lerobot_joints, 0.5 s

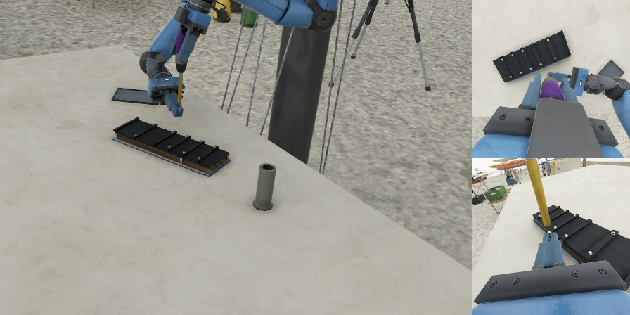R joints -13 7 43 91 -61 54, 414 65 70, 17 94 -29, 98 -17 1, 2. L joints -26 -7 122 -5 -95 14, 421 75 242, 34 -6 -94, -18 -98 -1, 37. Torso joints 816. Base. Camera 1222 1280 735, -57 -67 -48, -79 61 9
{"right_j1.pos": -13.4, "right_j2.pos": 7.3, "right_j3.pos": 43.4, "right_j4.pos": 91.2, "right_j5.pos": -61.4, "right_j6.pos": 53.7, "right_grip.pos": 2, "left_j1.pos": -25.7, "left_j2.pos": -7.5, "left_j3.pos": 121.7, "left_j4.pos": -5.3, "left_j5.pos": -94.7, "left_j6.pos": 13.9, "left_grip.pos": 40, "t1.pos": 816.0, "forward.pos": 0.0, "left.pos": 0.0, "turn_left.pos": 0.0}

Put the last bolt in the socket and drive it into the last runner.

{"right_j1.pos": -13.4, "right_j2.pos": 7.3, "right_j3.pos": 43.5, "right_j4.pos": 91.2, "right_j5.pos": -61.4, "right_j6.pos": 53.7, "right_grip.pos": 0, "left_j1.pos": -25.7, "left_j2.pos": -8.1, "left_j3.pos": 119.5, "left_j4.pos": -5.3, "left_j5.pos": -91.9, "left_j6.pos": 14.1, "left_grip.pos": 29, "t1.pos": 816.1, "forward.pos": 0.0, "left.pos": 0.1, "turn_left.pos": 0.0}
